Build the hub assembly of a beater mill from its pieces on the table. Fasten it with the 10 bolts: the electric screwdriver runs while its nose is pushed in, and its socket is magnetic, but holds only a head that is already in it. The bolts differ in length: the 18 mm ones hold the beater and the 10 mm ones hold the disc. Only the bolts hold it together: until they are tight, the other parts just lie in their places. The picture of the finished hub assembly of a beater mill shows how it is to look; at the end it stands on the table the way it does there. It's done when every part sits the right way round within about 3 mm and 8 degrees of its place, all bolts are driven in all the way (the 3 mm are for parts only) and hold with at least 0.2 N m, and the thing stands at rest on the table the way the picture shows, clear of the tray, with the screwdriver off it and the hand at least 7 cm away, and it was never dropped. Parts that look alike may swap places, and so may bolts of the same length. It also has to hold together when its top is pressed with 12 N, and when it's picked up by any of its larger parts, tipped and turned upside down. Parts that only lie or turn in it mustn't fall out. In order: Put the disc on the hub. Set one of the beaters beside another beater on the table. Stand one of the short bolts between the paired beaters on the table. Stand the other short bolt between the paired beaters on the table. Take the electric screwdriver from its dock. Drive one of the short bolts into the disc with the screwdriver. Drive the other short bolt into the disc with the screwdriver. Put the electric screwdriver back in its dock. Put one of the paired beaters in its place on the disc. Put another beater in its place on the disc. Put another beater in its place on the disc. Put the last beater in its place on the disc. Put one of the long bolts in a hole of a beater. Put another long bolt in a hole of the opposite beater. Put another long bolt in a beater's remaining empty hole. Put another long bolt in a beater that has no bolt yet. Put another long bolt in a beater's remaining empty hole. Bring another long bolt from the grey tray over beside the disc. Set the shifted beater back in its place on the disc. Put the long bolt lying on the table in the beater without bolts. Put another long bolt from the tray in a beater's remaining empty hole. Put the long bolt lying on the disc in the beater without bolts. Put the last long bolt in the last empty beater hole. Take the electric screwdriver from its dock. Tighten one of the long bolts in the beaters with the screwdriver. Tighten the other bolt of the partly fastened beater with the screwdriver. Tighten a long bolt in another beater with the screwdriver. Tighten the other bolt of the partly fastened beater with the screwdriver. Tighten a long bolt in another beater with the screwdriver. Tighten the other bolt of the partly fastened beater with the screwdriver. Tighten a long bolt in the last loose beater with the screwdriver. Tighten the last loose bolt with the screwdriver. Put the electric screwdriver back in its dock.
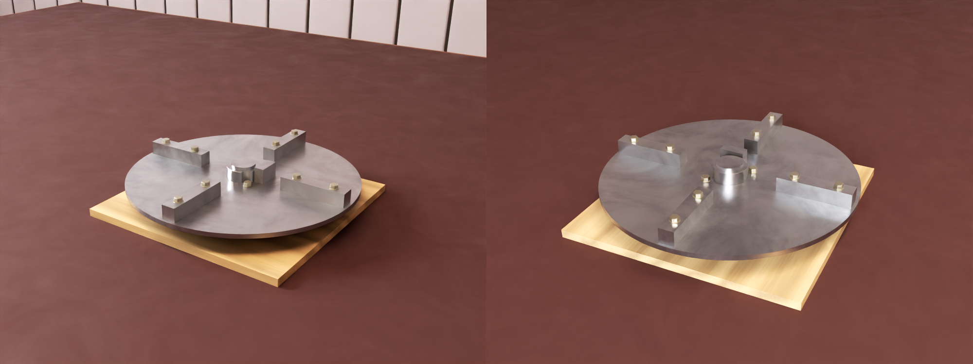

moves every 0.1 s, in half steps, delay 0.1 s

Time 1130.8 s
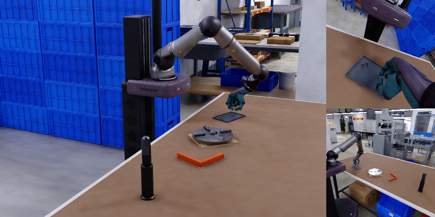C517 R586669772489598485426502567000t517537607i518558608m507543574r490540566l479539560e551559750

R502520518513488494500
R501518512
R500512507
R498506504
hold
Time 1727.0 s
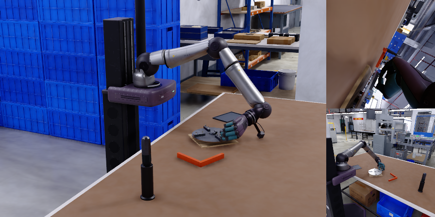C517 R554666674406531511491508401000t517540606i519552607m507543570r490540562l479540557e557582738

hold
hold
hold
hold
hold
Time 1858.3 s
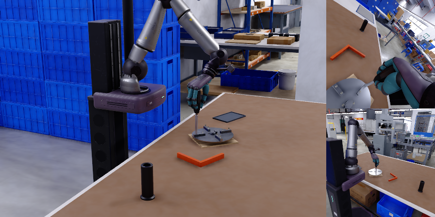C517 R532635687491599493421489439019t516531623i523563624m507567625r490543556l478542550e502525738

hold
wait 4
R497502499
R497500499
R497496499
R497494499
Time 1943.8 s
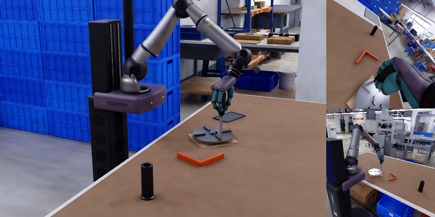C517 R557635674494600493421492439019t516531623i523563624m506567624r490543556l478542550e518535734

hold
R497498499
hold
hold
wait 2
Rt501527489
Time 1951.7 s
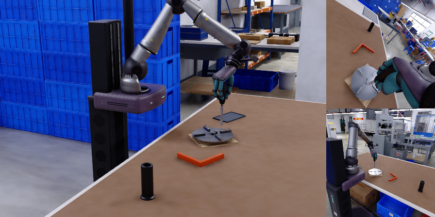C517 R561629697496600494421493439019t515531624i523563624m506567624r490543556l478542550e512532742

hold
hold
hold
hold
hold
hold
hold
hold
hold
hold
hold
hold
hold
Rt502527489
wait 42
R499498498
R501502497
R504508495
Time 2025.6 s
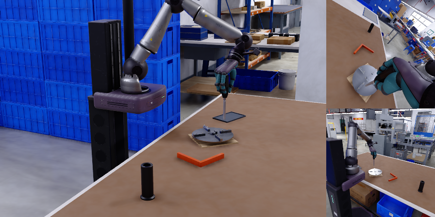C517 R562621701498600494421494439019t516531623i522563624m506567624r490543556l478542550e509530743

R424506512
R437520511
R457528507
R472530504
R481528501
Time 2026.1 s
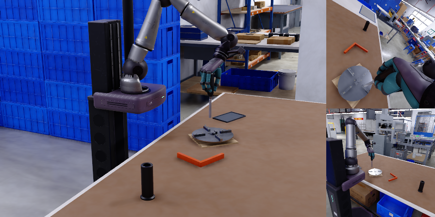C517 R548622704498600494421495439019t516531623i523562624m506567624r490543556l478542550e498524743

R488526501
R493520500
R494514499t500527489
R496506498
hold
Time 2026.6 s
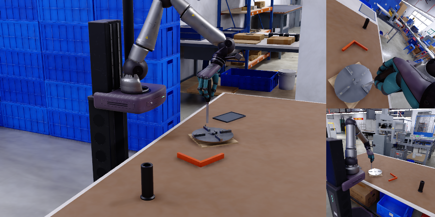C517 R546628704498600494421495439019t516531623i523562624m506567624r490543556l478542550e499524743

hold
hold
hold
hold
hold
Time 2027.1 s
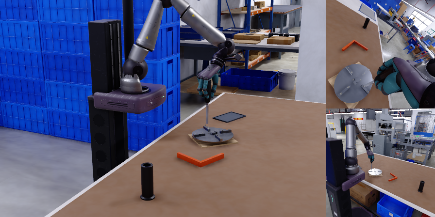C517 R546629704498600494421495439019t516531623i523562624m506567624r490543556l478542550e499525743

hold
hold
R497498499
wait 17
Rt500527489
hold
hold
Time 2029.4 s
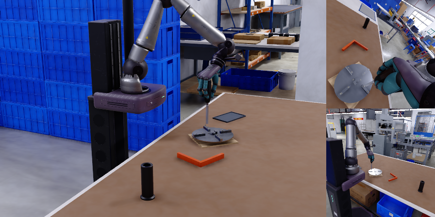C517 R546629704498600494421495439019t515531623i523562624m506567624r490543556l478542550e500525743

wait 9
Rm499483492
hold
hold
hold
hold
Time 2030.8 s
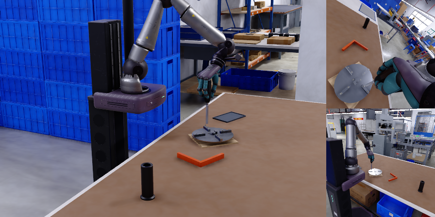C517 R546629704498600494421495439019t515531623i523562624m506567624r490543556l478542550e500525743

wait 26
R499500498
R502506499
R503510498
R503512498
R503512498
hold
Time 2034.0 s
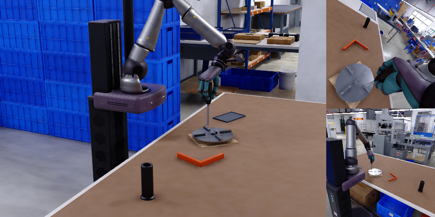C517 R547631704498600494421495439019t515531623i523562624m506567624r490543556l478542550e501525744

R499504498
R497502499
R497502499499494498500
R497500499499480498500
R498498501500466500500
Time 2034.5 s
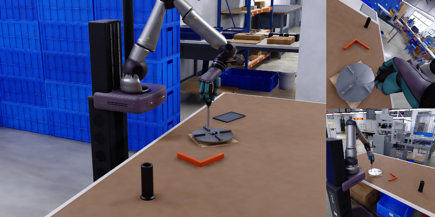C517 R547632704498600494422495438019t515531623i523562624m506567624r490543556l478542550e502526744

R498498501500458500500
R498498501500456500500
R497498502500456500500
R496498501500458500500
R497498499500458500500
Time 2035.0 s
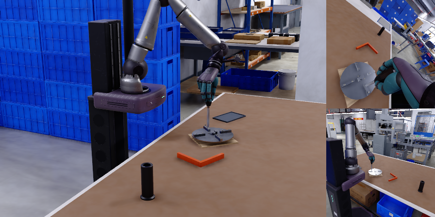C517 R547633704500600494445495416019t515531623i523562624m506567624r490543556l478542550e496523744

R497498499500458500500
R497498502500456500500
R497498502499456498500
R497498502499456498500
R498498501500464500500
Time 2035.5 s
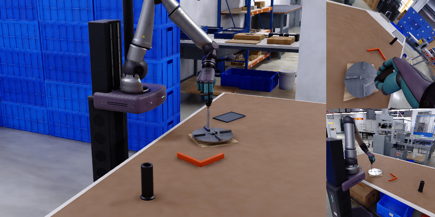C517 R547633704502600494476495403019t515531623i523562624m506567624r490543556l478542550e489520742

R497498499500478500500
hold
hold
R497498499
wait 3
Rt500526490
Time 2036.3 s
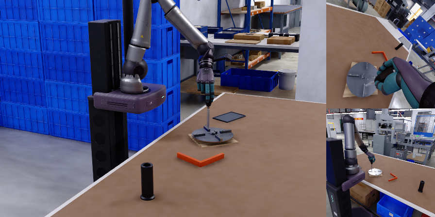C517 R547633705503600495489495401019t515531623i523562624m506567624r490543556l478542550e485519741

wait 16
Rt501527489
hold
hold
hold
hold
hold
hold
hold
hold
hold
hold
hold
hold
R497500499
R499502498
R499504498
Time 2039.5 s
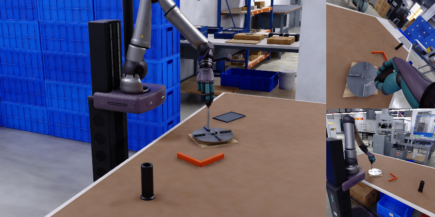C517 R547633705503600495489495401019t515530623i523562624m506567624r490543556l478542550e485519741

hold
R496506498
hold
R496506498
R499506498
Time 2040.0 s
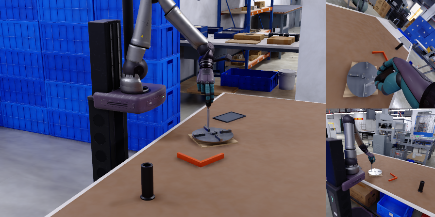C517 R547633705503600495489495401019t515530623i523562624m506567624r490543556l478542550e485519741

R499508498
R498508501
R497508499
hold
R496508498
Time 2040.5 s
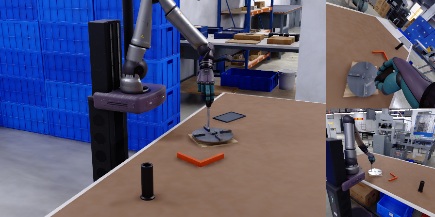C517 R547634705503600495489495401019t515530623i523562624m506567624r490543556l478542550e486519741

hold
hold
R498506497
hold
hold
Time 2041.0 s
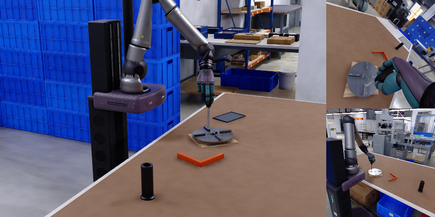C517 R547634705503600495489495401019t515530623i523562624m506567624r490543556l478542550e486520741

R497506499t502527489
hold
hold
hold
R496506498
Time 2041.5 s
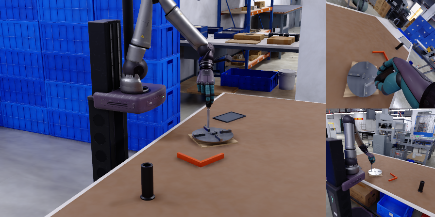C517 R547634705503600495489495401018t515531623i523562624m506567624r490543556l478542550e486520741

R497506499
hold
R497506499
hold
hold
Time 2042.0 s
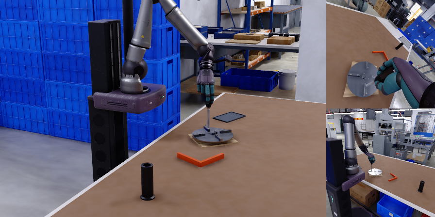C517 R547634705503600494489495401018t515531623i523562624m506567624r490543556l478542550e486520742

hold
hold
R496506498
hold
hold
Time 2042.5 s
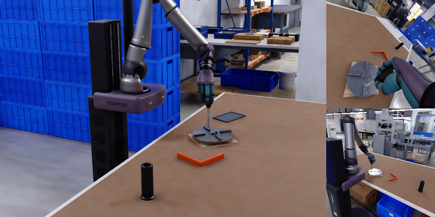C517 R547635705503600494489495401018t515531623i523562624m506567624r490543556l478542550e486520742

R497506499
hold
R499508498
hold
hold
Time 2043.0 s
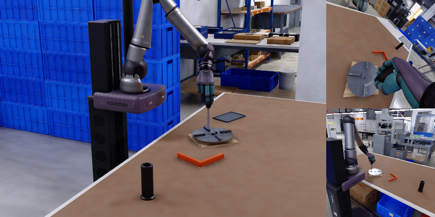C517 R547635705503600494489495401018t515531623i523562624m506567624r490543556l478542550e486520742

hold
R496506498
hold
R497506499
hold
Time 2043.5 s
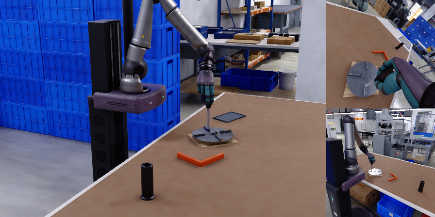C517 R547635705503600495489495401018t515531623i523562624m506567624r490543556l478542550e487520742

R499506498t501527490
R499506498
hold
R497506499
hold
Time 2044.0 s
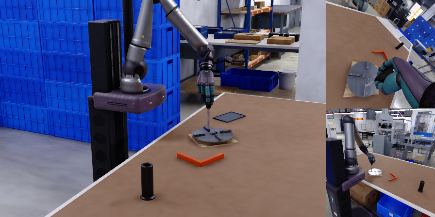C517 R547635705503600495489495401018t515530624i523562624m506567624r490543556l478542550e487520742

Rt501527489
hold
R497508499
hold
Rt509529489i499496498
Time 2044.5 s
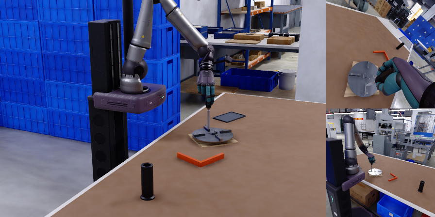C517 R548636705504600495489495401019t509529623i523559624m507568624r490544556l478542550e487520742

Ri499494498m499483493
R496506498t504528489
Ri499492497
hold
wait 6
R498502497
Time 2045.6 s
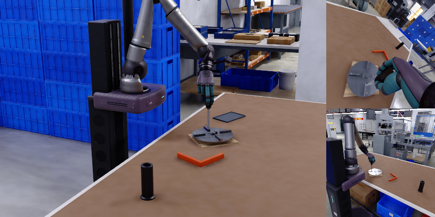C517 R547636705503600495489495401019t515530623i523562624m507567624r490543556l478542550e487520742

R499498498
R499494498
R497494499
hold
hold
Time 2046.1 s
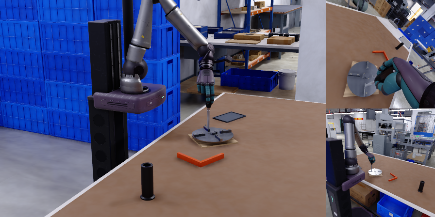C517 R547635705503600495489495401019t515530623i523562624m507567624r490543556l478542550e486520741

hold
hold
Rt503528489
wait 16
Rt504528489
hold
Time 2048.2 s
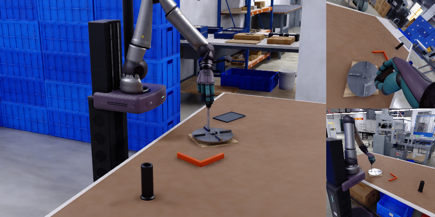C517 R547635705503600495489495401019t515530623i523562624m507567624r490543556l478542550e486520741

hold
hold
Rt502527489
hold
hold
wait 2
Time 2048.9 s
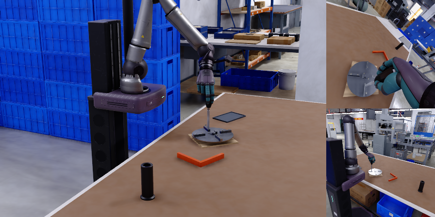C517 R547635705503600495489495401019t516530623i523562624m507567624r490543556l478542550e486520742

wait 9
Rt501527489
hold
hold
R499496498
R501486497
R511470498
R530452494
R544444494
R551448497
